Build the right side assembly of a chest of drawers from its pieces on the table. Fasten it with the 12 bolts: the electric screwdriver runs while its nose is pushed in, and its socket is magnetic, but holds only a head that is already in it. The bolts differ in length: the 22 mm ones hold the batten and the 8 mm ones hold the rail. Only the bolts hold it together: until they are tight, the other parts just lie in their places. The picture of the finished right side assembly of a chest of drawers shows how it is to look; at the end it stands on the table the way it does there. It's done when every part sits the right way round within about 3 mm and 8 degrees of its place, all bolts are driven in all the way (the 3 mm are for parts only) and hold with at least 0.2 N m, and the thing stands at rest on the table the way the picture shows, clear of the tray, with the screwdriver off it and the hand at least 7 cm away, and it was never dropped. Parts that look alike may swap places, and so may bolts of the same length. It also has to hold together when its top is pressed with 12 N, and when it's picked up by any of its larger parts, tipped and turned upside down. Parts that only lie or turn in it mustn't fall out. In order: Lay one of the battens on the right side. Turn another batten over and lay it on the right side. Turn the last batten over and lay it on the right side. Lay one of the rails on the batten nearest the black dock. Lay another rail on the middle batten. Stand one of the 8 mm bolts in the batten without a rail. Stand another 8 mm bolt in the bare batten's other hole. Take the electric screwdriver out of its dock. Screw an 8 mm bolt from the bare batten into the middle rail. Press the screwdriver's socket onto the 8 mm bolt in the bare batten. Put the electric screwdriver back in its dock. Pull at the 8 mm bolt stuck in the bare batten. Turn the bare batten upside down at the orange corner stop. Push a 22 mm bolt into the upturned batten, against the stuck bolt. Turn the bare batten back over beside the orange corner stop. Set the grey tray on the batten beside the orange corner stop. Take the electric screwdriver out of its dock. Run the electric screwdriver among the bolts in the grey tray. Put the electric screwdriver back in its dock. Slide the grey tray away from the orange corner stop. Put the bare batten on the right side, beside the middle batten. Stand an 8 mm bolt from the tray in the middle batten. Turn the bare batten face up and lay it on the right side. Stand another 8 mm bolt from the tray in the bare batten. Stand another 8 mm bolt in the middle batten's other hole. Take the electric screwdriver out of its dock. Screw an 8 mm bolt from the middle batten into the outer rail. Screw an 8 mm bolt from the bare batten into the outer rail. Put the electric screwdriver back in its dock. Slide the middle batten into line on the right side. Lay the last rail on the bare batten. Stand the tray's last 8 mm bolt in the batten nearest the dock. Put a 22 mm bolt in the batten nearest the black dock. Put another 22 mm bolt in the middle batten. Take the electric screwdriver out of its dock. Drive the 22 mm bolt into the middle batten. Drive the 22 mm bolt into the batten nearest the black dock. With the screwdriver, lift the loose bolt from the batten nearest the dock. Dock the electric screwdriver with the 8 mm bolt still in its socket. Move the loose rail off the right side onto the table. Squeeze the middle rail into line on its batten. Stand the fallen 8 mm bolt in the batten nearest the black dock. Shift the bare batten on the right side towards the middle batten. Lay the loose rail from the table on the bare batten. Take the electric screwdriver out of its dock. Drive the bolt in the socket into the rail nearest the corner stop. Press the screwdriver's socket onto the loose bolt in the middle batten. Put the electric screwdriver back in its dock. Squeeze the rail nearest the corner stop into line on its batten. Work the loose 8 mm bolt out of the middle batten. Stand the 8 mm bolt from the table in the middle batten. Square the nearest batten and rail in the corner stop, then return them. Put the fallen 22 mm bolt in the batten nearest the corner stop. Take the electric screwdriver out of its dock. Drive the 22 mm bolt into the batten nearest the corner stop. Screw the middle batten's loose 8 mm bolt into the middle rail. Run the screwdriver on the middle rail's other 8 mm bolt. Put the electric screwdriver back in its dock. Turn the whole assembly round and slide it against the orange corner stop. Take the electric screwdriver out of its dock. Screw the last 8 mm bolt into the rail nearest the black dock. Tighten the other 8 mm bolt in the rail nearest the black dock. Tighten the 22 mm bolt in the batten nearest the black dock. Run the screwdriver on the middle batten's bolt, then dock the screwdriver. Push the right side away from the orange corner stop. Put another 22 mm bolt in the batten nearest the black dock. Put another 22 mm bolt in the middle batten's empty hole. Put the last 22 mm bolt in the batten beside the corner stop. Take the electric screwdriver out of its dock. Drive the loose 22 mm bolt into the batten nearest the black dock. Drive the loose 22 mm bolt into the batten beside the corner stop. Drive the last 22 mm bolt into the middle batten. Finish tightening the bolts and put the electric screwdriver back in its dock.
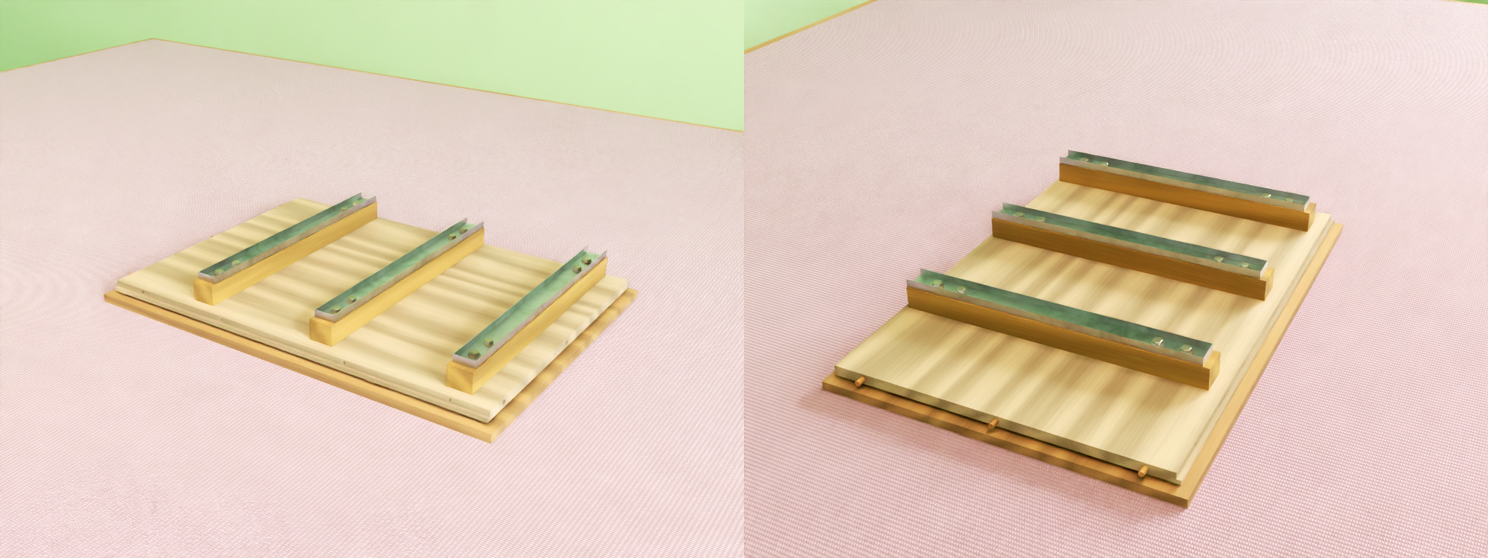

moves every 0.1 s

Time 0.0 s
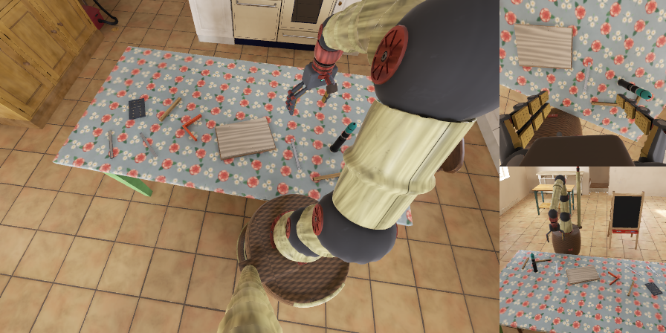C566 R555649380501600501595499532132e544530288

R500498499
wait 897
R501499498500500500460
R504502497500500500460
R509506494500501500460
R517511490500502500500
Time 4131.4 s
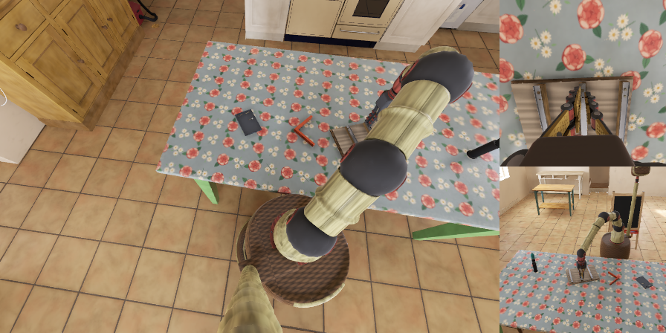C566 R652700401501600500597499522008e595574331

R499492499
R499490499
R498489496
R495488492500500500526
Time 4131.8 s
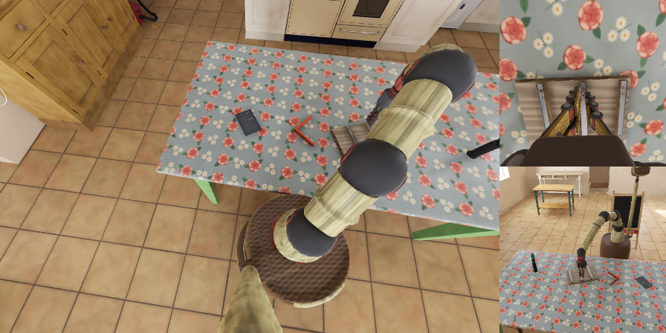C566 R651697400501600500597499522008e595573330

R490488484
R484489477
R478491469
R473493463
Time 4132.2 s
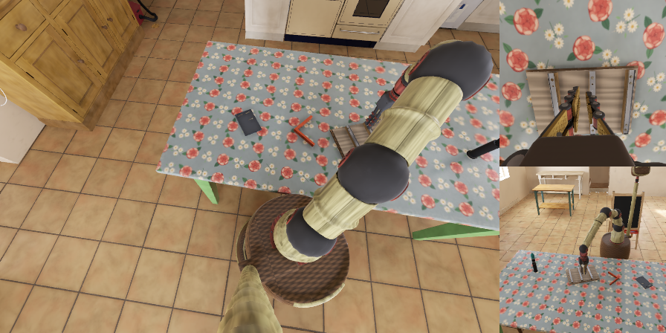C566 R645694391501600501597499523017e590564323

R471495462500500500500
R473497464
R479499471
R485502478
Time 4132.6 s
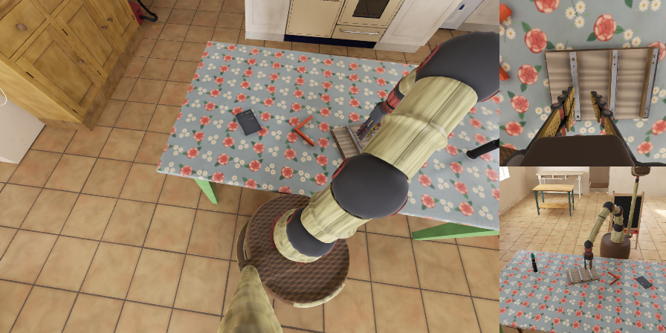C566 R636693378501600501597498523034e583555315

R490503487
R495503494
R497502498
R499501499
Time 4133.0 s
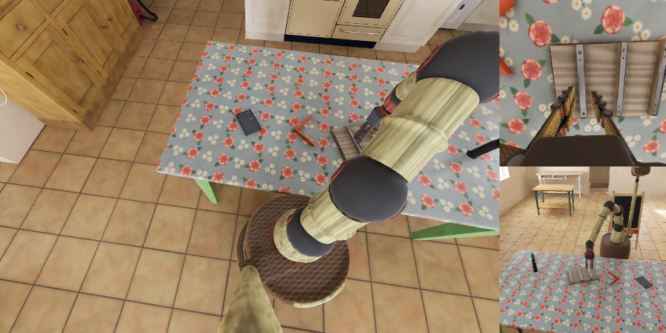C566 R632695374501600501597499523034e582554314

hold
hold
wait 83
R499499499
R499500499
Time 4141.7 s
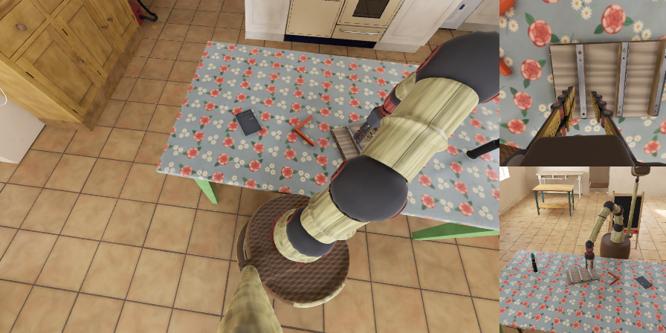C566 R632695374501600501597499523034e583555314

R499503499
R499506499
R499510498500500500495
R500512499
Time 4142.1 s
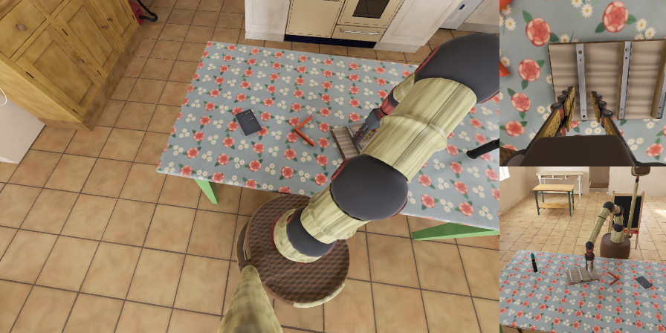C566 R632698374501600500597499523034e584556315

R500513499
R500511499501500500505
R499509498
R500506498
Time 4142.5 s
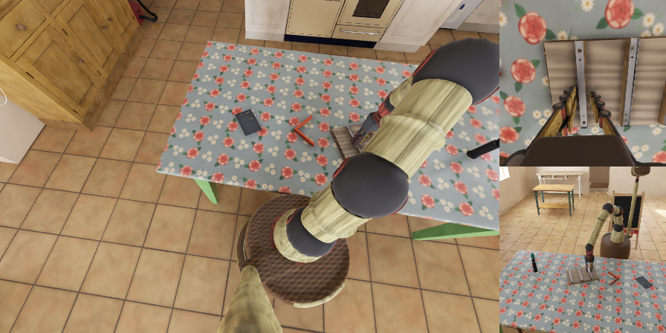C566 R632704374500600501597499522029e585559317

R500505498
R500503499
R499501499
hold
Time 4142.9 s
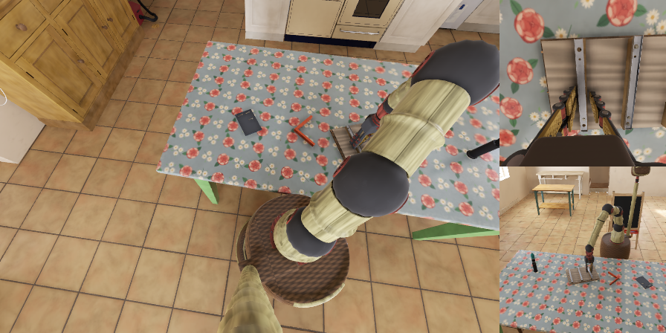C566 R632706374501600501597499523029e586560318

R499498499500500499471
hold
R499498499500500500500
hold
